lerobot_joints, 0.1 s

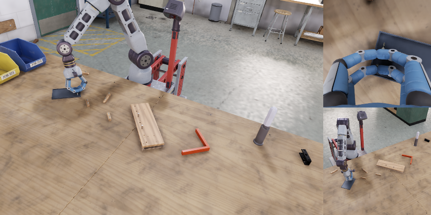R joints 31 19 119 16 49 -10, 714 -180 5, 2 23 -97, 85 -52 -11, 0, tips 18 -6 130, 18 5 130, -18 7 130, -18 -7 130. Torso joints 196. Base. Camera 1561 660 764, -75 -29 -59, -42 90 9
{"j1.pos": 31.4, "j2.pos": 19.1, "j3.pos": 119.2, "j4.pos": 15.8, "j5.pos": 48.9, "j6.pos": -10.4, "grip.pos": 0, "thumb_x.pos": 18.4, "thumb_y.pos": -6.0, "thumb_z.pos": 129.8, "index_x.pos": 18.4, "index_y.pos": 5.5, "index_z.pos": 129.7, "middle_x.pos": -18.4, "middle_y.pos": 7.0, "middle_z.pos": 130.2, "ring_x.pos": -18.4, "ring_y.pos": -7.0, "ring_z.pos": 130.4, "t1.pos": 195.6, "forward.pos": 0.0, "left.pos": 0.0, "turn_left.pos": 0.0}

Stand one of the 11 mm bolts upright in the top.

{"j1.pos": 31.5, "j2.pos": 18.8, "j3.pos": 119.1, "j4.pos": 15.9, "j5.pos": 49.2, "j6.pos": -10.4, "grip.pos": 0, "thumb_x.pos": 18.4, "thumb_y.pos": -2.2, "thumb_z.pos": 127.7, "index_x.pos": 18.4, "index_y.pos": -0.9, "index_z.pos": 126.2, "middle_x.pos": -18.4, "middle_y.pos": -0.7, "middle_z.pos": 126.3, "ring_x.pos": -18.4, "ring_y.pos": 0.9, "ring_z.pos": 125.3, "t1.pos": 201.3, "forward.pos": 0.0, "left.pos": 0.0, "turn_left.pos": 0.0}
